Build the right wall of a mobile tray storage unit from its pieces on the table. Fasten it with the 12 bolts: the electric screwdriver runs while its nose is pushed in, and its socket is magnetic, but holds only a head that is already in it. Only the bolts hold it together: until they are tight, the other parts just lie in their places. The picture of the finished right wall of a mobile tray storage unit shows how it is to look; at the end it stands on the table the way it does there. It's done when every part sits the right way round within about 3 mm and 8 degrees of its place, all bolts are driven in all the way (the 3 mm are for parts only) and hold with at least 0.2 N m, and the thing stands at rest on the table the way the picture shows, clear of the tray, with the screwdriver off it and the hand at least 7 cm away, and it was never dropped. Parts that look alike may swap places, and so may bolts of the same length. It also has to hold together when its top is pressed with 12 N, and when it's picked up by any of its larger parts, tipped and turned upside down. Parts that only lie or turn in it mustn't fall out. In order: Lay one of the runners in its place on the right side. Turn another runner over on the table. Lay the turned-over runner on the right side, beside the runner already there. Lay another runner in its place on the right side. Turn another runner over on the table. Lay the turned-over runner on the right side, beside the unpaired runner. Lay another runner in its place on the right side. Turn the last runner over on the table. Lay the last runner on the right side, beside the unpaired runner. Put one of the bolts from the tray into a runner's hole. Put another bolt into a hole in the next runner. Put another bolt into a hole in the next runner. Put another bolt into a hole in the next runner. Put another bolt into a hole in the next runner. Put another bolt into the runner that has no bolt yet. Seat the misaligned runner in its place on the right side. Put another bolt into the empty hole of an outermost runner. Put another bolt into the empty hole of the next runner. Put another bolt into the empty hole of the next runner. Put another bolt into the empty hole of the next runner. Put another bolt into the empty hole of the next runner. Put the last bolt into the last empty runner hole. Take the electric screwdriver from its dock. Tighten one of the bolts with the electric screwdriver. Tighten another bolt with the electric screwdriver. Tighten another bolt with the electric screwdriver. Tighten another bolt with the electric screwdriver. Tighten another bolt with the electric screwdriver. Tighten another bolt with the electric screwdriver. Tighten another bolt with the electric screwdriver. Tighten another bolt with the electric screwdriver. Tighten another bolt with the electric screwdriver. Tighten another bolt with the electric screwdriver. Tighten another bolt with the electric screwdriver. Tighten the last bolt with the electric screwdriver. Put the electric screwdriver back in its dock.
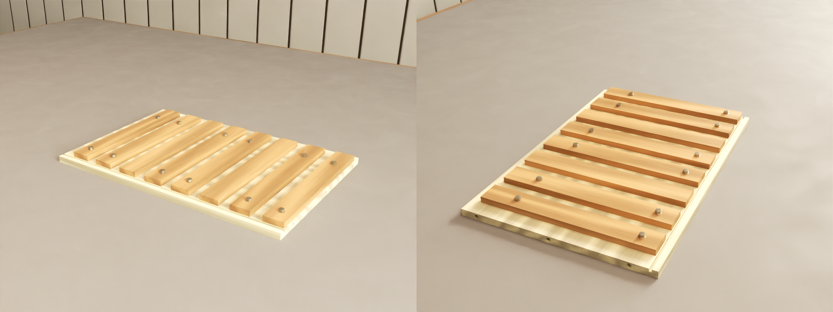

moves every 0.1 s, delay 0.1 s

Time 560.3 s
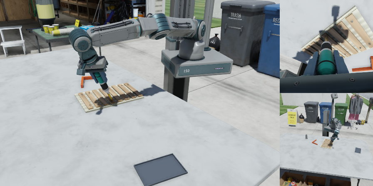C527 R457604484521588542403514520030e518549508

R498494498
R497490500497500502500
R495488503493500504500
R493486508486500507500
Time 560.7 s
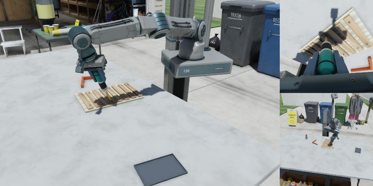C527 R456602484518591537403511519030e521544507

R491485514481500510500
R491486517479500511500e532451500
R492489517480500510500
R494495513485500508500
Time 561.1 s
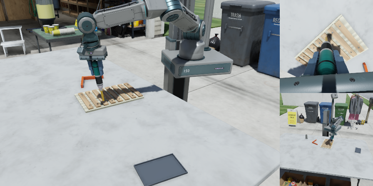C527 R452597490504600508402503517030e533524507

R496499509491500505500
R498501503
R499500501
R500499500500500500500
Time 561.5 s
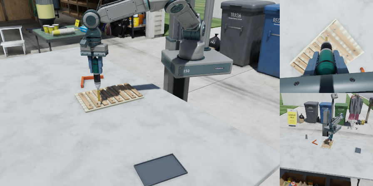C527 R451597492500600500401500517030e535520509

R500499501
hold
hold
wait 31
R499499499
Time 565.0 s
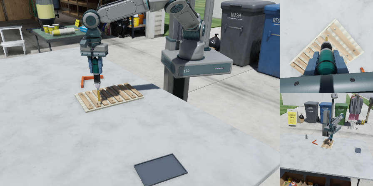C527 R451597492500600500401500517030e535520509

R497500497
R495501496
R494501496
R496501498
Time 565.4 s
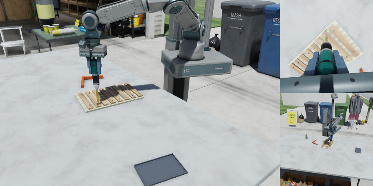C527 R449598491500600500401500517030e533522509

R499501499
R500503500
R501504500
R501505500
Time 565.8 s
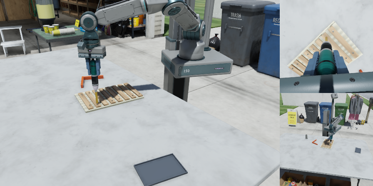C527 R449599490500600500401500517030e533522509

R500507500
R500508500
hold
hold
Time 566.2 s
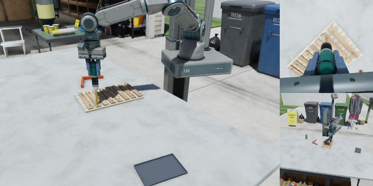C527 R449600491500600500401500517030e533523508

hold
hold
hold
R501506500
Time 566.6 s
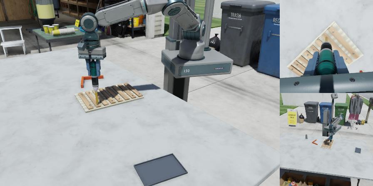C527 R449600491499600500402499517030e533523508

hold
hold
hold
hold
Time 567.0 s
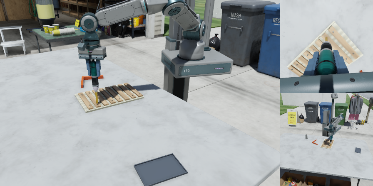C527 R449600491499600500402499517030e533523508

hold
hold
hold
hold
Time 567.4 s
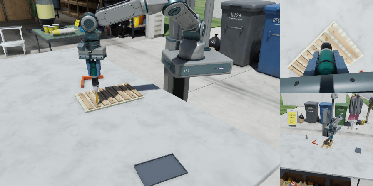C527 R449600490500600500401500517030e533523508

R500507500
hold
R500505500
hold
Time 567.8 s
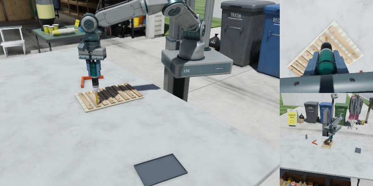C527 R449600490500600500401500517030e533523508

hold
hold
hold
hold
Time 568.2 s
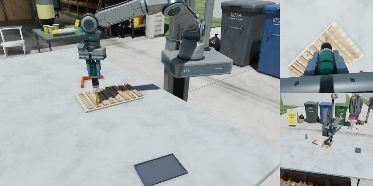C527 R449600490500600500401500517030e533523508

hold
hold
R500505500
hold
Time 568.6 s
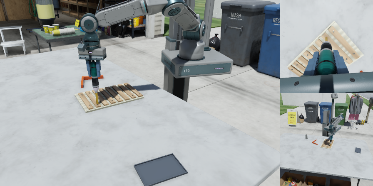C527 R449601490500600500401500517030e533523508

hold
hold
hold
hold
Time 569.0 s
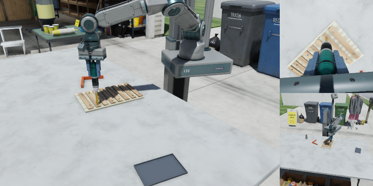C527 R449601490500600500401500517030e533523508

hold
hold
hold
R500505500
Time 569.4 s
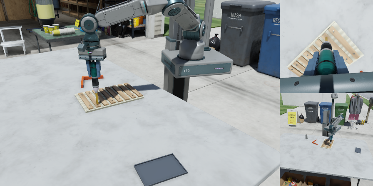C527 R449601490500600500401500517030e533523508

hold
hold
hold
hold
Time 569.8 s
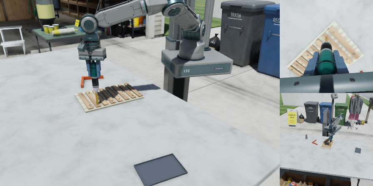C527 R449601490500600500401500517030e533523508

R500505500
hold
hold
hold
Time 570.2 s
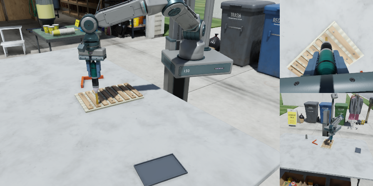C527 R449601490500600500401500517030e533523508

hold
hold
hold
hold
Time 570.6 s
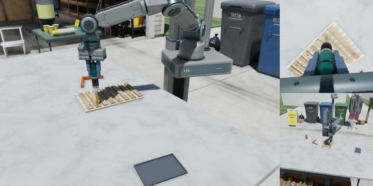C527 R449601490500600500401500517030e533523508

hold
hold
hold
hold
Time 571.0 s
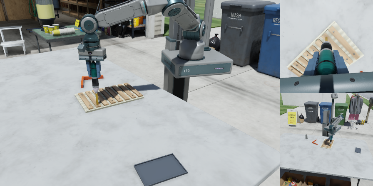C527 R449601490500600500401500517030e533523508

hold
hold
hold
hold
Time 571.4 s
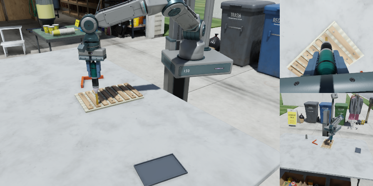C527 R449601490500600500401500517030e533523508

hold
hold
hold
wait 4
R499504501499500499500
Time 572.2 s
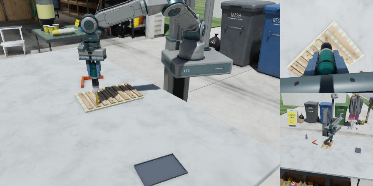C527 R449601490500600500401500517030e533523508

R495503505497499497500
R490502509494499493500
R487502511492500491500
R486504512491500490500
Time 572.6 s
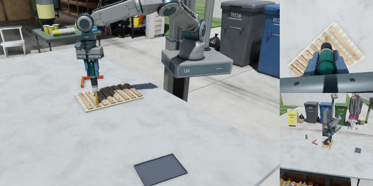C527 R445601493509599492402510516030e524524514

R486505512491500491500
R486506512491500491500
R486507513491500491500
R486508513491501491500
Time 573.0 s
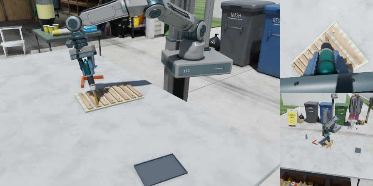C527 R440602498524595479405527513030e511529523

R488508511493501492500
R491507508495500494500
R494504506498500497500
R496501504499500499500
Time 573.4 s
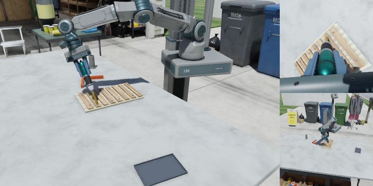C527 R436604502534589469408539511030e501535532

R498498503
R498494502501500502500
R500490498502500503500
R503488493504500505500
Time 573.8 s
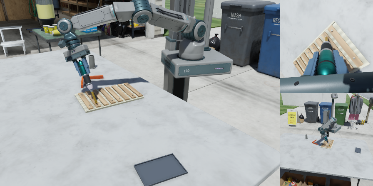C527 R435602502532590471408537511030e502534531

R507487484509499511500
R512486477514499516500e540481463
R515486470516500518500
R515490470516501517500
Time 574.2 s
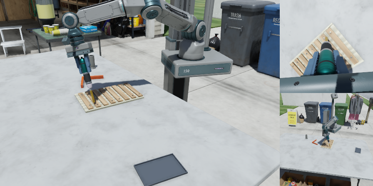C527 R439598494514598487402515515030e516527519

R511495478513501513500
R508499486508500508500
R503500494503500504500
hold
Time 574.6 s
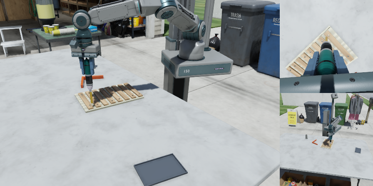C527 R443597487500600500401500517030e527526510

hold
hold
hold
hold
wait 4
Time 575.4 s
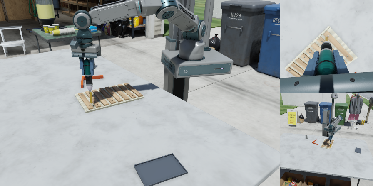C527 R443597487500600500401500517030e527526511

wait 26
R500499500
R498500499
R496501498501500500500
R495501498
R495500498
